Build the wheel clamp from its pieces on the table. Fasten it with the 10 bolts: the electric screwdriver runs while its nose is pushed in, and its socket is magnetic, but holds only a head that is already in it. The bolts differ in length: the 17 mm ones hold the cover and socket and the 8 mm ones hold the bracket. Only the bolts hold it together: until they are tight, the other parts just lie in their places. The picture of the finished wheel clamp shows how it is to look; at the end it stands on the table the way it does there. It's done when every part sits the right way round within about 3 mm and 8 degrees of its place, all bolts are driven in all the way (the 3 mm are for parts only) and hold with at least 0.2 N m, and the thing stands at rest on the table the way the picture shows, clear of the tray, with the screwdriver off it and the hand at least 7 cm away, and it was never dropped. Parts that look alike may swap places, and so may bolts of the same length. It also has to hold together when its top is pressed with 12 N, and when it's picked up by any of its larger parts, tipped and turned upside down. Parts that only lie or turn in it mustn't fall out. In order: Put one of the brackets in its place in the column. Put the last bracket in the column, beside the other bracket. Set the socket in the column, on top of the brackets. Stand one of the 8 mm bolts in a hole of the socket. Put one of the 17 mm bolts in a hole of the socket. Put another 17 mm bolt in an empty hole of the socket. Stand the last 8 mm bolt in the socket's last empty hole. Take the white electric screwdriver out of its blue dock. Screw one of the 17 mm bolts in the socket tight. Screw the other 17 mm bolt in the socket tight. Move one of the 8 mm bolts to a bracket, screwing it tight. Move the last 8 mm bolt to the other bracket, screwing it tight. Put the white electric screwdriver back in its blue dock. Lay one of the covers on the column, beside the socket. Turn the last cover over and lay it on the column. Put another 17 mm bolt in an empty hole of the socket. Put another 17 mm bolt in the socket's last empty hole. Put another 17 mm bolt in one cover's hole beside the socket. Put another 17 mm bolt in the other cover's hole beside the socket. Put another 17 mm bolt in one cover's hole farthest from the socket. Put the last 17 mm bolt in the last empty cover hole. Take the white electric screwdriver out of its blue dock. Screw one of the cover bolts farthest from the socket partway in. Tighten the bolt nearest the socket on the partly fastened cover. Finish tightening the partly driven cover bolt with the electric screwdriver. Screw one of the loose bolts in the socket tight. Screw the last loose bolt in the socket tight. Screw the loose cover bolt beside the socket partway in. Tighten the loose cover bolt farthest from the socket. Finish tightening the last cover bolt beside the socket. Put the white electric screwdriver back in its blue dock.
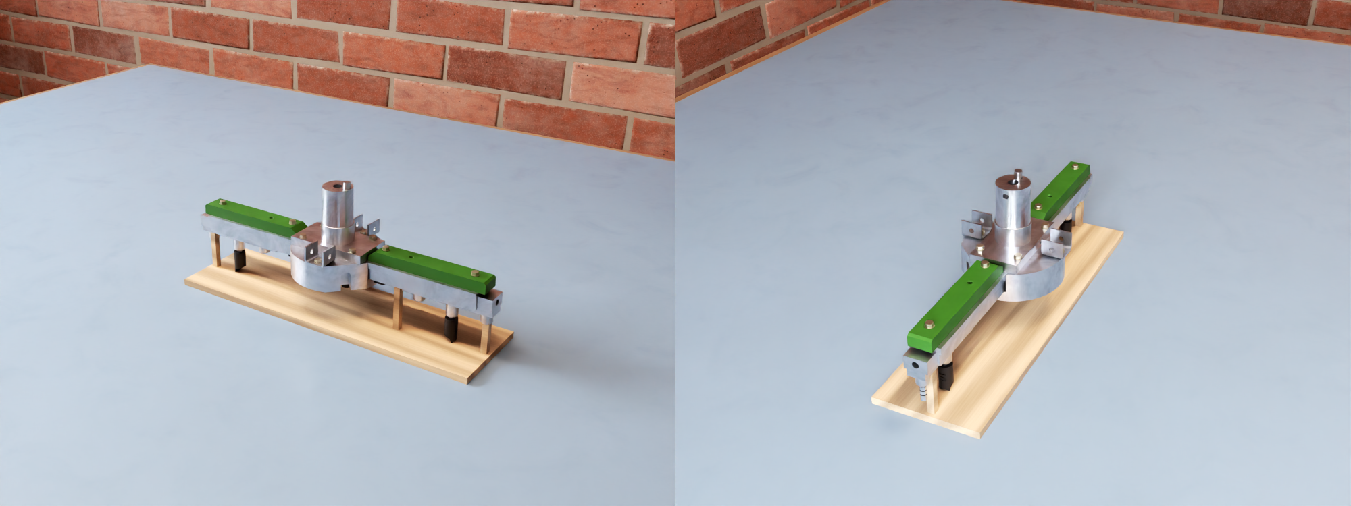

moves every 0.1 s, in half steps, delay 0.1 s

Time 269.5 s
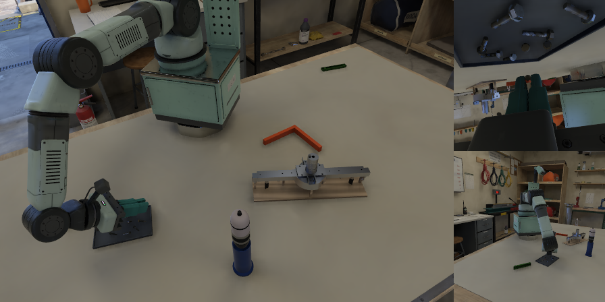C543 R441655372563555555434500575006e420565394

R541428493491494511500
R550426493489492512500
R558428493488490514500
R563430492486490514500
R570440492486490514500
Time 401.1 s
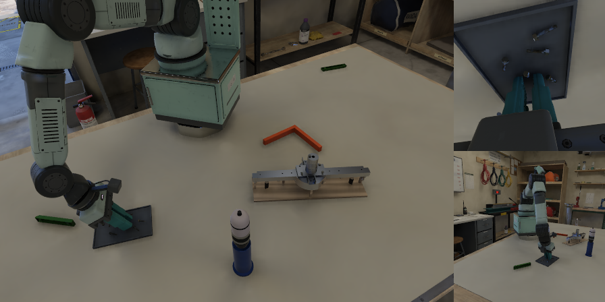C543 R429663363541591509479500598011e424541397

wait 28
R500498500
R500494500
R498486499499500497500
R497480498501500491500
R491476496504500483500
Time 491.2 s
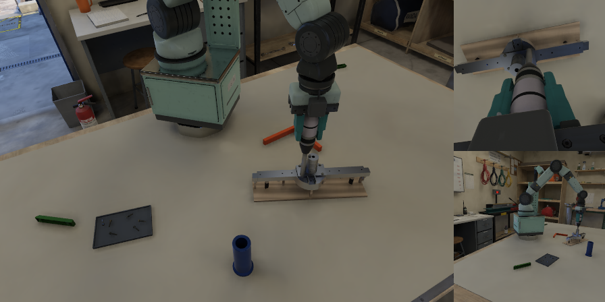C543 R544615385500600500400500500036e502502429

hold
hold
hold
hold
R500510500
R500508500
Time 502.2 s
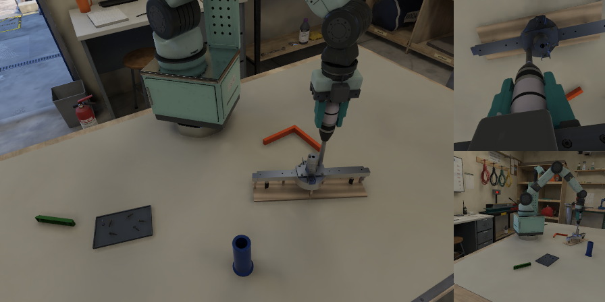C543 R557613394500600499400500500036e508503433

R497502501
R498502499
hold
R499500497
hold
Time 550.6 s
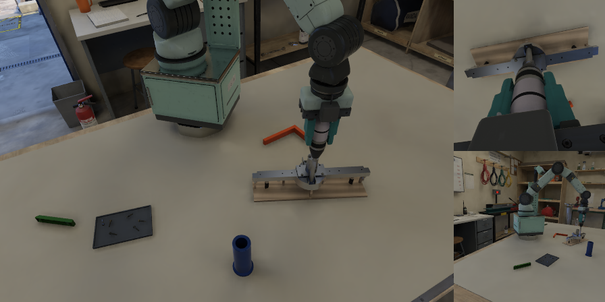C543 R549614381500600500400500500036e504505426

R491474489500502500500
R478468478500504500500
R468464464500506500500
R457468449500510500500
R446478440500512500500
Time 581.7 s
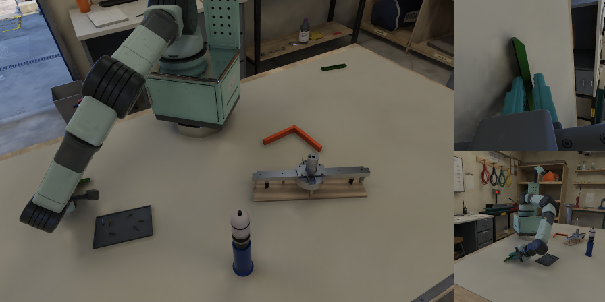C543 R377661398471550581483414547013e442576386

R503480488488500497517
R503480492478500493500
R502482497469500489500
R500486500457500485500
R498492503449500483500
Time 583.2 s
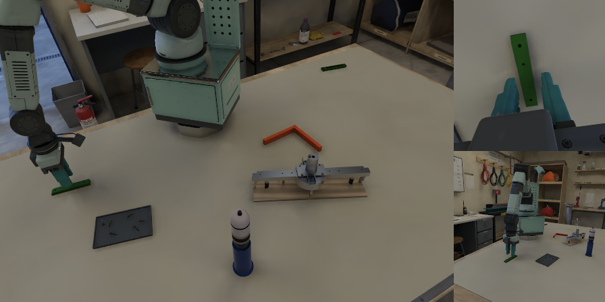C543 R376658399499600501466499594030e407525417

R502508501
hold
hold
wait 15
R499504497
R501508496500502500500
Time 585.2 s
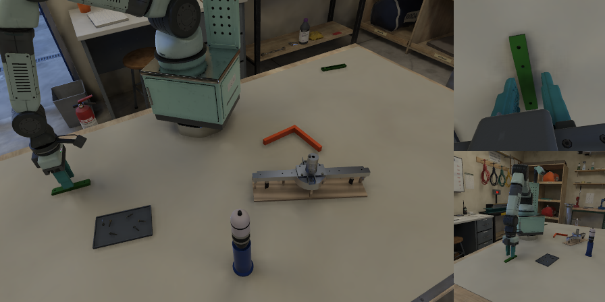C543 R377660399499600500466500594030e405527418

R502514494
R502520494500502500500
R501520496
R499514497
R500510500
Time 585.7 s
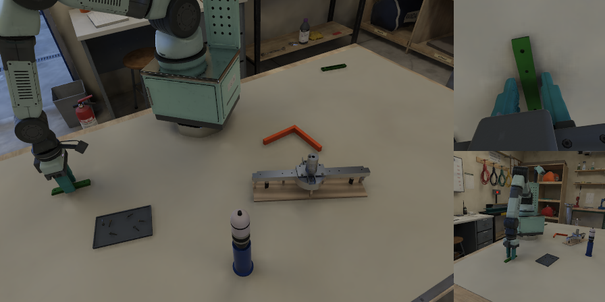C543 R377664398500600500467500595030e404530416

R500506500
hold
hold
R500500500500500500495
hold
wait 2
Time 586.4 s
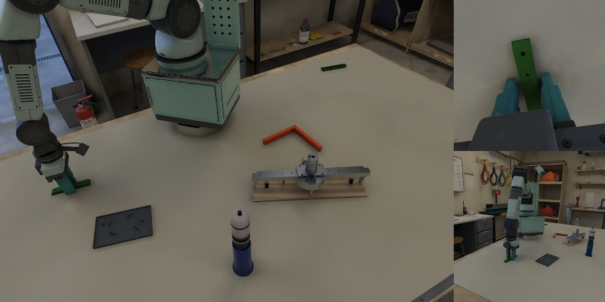C543 R377665398500600500467500595030e404532415

R500500500500500500495
hold
R500500500500500500495
hold
hold
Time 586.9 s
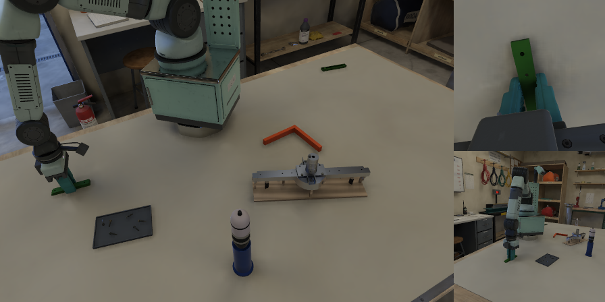C543 R377665398500600500467500595018e404531416

R500500500500500500495
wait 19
R500496500
R500490500
R505484496500496500500
R512480489500492500500
R524478478500484500500
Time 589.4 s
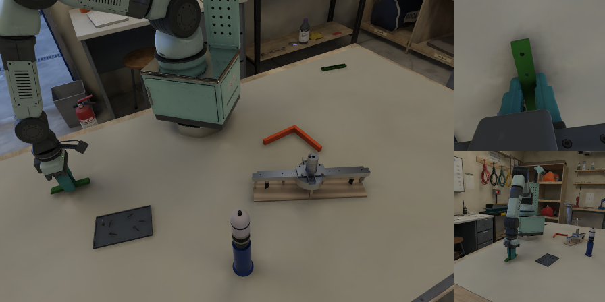C543 R378663397500600500465500594018e405530416

R538474465500474500500
R556476453501466498500
R572482447501458498500
R581486444500452500500
R583488448500450500500
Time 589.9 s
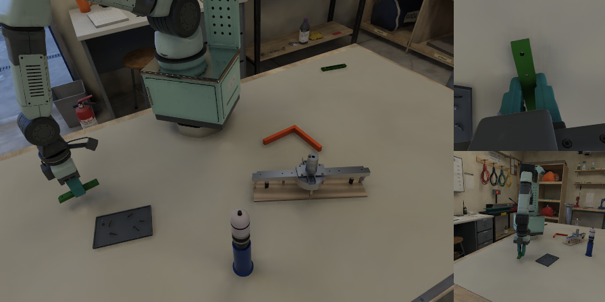C543 R392657386500600500439500579018e414524411

R591488450500450500500
R596490454500450500500
R598488458500448500500
R598486462500450500500
R596486468500450500500
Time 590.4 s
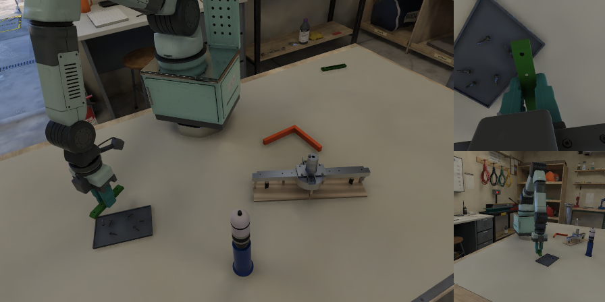C543 R418653373500600500409500541018e430521405

R598488472500450500500
R599490478498450499500
R600492483498448499500
R603490487500448500500
R602488491500450500500
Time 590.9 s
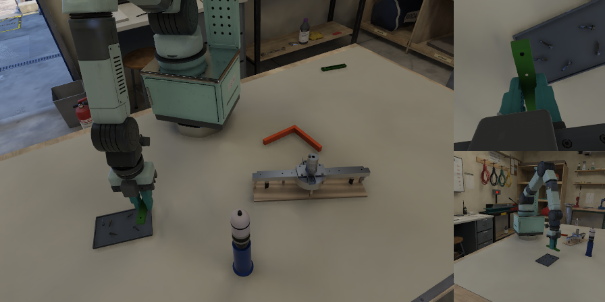C543 R445651367500600499400500494018e447518401

R604488495501450498500
R601488500501450498500
R606488504500448500500
R600490509500450500500
R603490519500448500500
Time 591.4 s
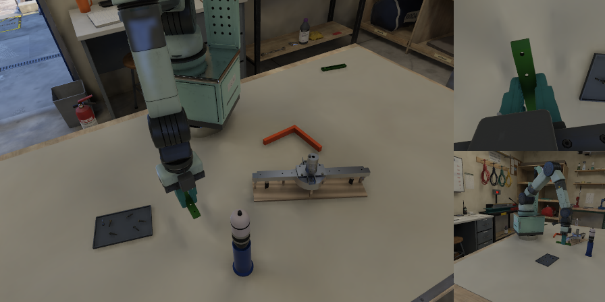C543 R474647367500600499415500447018e463515402

R599488525500448500500
R601488529500448500500
R597490531500450500500
R596490536500448500500
R596488540500446500500
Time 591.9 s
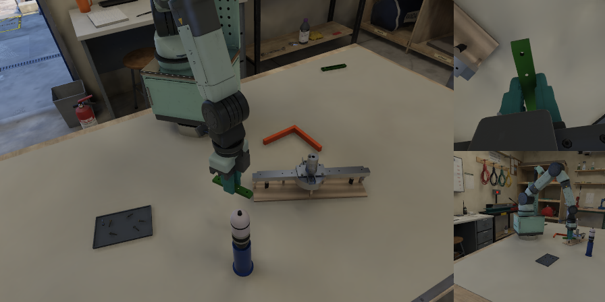C543 R502644375500600499451500413018e478513405

R589490540501450498500
R583496541501454498500
R571502538500460500500
R554508531500468500500
R538512523500478500500
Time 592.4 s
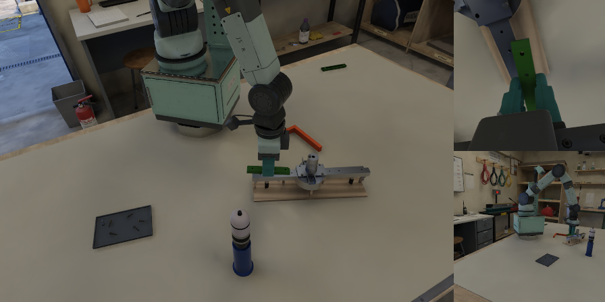C543 R524643386500600500492500400017e490513410

R522516514500488500500
R510516507500494500500
R503512502
R500508500
hold
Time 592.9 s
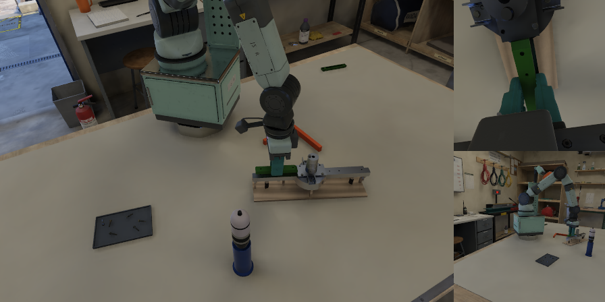C543 R528647389500600500501500400017e496516409

hold
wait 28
R497500501498500499500
R496500499
R497504498
R499506497
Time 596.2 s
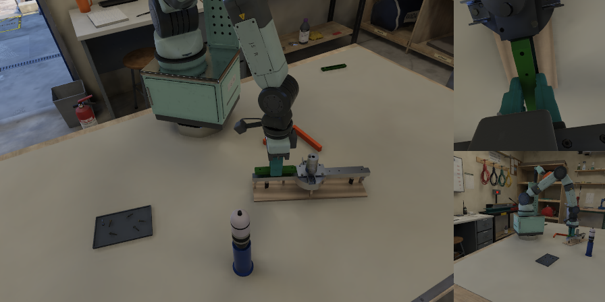C543 R527647389501600499501499400017e496515410

R501506498
R501504498
R501504498
R500504500
R500504500
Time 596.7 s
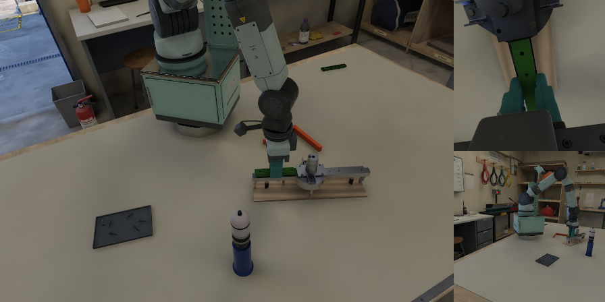C543 R527648389501600499501499400017e496517409

hold
R500502500
R499502502
R499502502
R500502500
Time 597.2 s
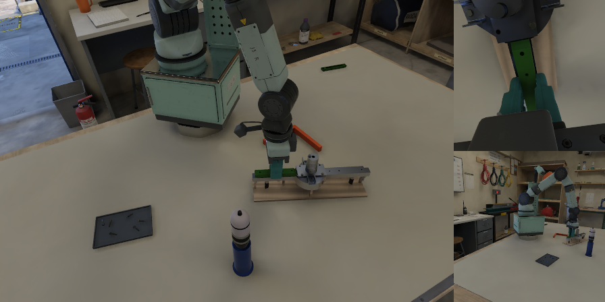C543 R527649389501600499501499400017e497517409

hold
hold
hold
hold
hold
hold
hold
hold
hold
R500502500
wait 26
R502498501
hold
R500498500
R500498500
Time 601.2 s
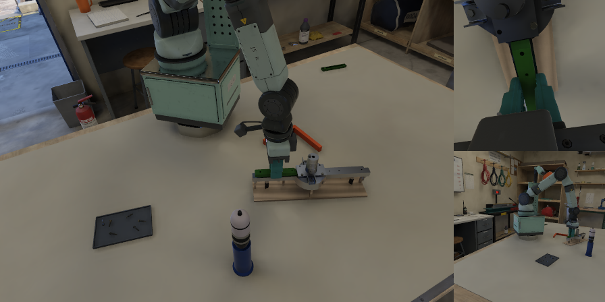C543 R527649389501600499501499400017e497517409

hold
R500500500
R500502500
hold
R501502498
hold
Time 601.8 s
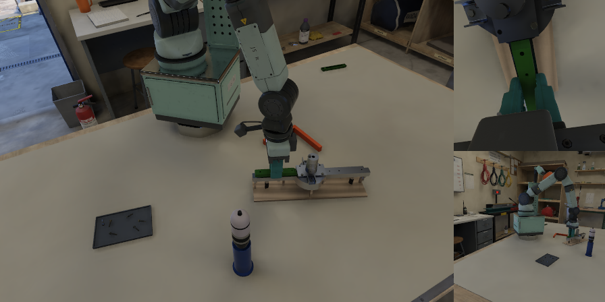C543 R527649389501600499501499400017e497517409

R500502500
hold
R499502502
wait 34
R500502500498498499500
R500498500
R500498500500498500500
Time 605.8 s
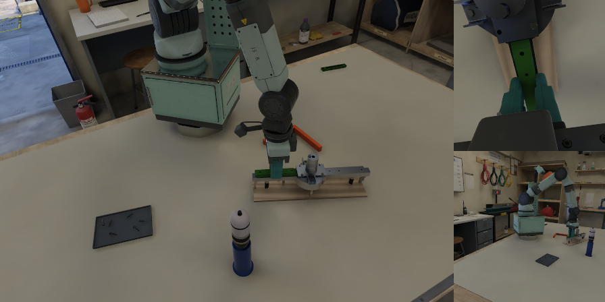C543 R527649389501600499501499400017e497517409

hold
hold
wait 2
R500502500
hold
R500502500
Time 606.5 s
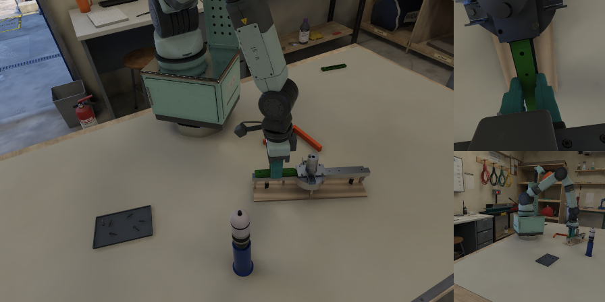C543 R527649389501600499502499400017e497517409

R500500500
hold
hold
hold
hold
hold
hold
hold
hold
hold
hold
hold
hold
hold
hold
hold
hold
hold
hold
hold
hold
hold
hold
hold
hold
hold
hold
hold
hold
hold
hold
hold
hold
hold
hold
R500500500500500500514
R500500500500500500505
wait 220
R500494500
R500486500
R499472502
